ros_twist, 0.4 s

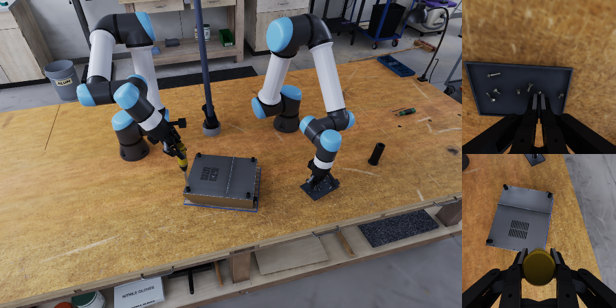R 444 -188 293, 10 47 -87, 98 -20 1, 36. L 530 358 29, -6 -1 -100, 35 -94 -1, 3. Camera 1235 -184 999, -71 17 -69, 25 97 -2

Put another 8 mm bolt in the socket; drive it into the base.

right_twist: {linear: {x: 0.000, y: 0.000, z: 0.000}, angular: {x: 0.00, y: 0.00, z: 0.00}}
right_gripper: {position: 0.026}
left_twist: {linear: {x: 0.000, y: -0.001, z: 0.006}, angular: {x: 0.00, y: 0.00, z: 0.00}}
left_gripper: {position: 0.003}
